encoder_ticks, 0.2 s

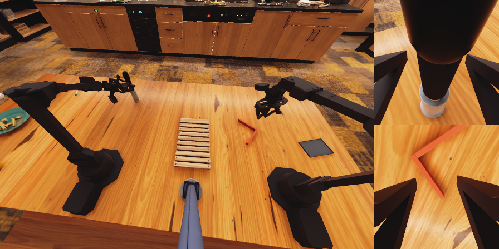R joints 25 -4 106 0 78 0, 362 -328 165, 0 0 -100, -42 91 0, 40. L joints -13 13 112 87 37 69, 575 460 138, 75 -45 -48, -51 -86 1, 58. Camera -87 8 659, 58 6 -81, 11 -99 0
2336,2006,3251,2046,2935,2051,40,1902,2193,3324,3043,2474,2833,58

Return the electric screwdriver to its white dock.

2336,2006,3251,2046,2935,2051,40,1902,2193,3324,3044,2474,2833,60
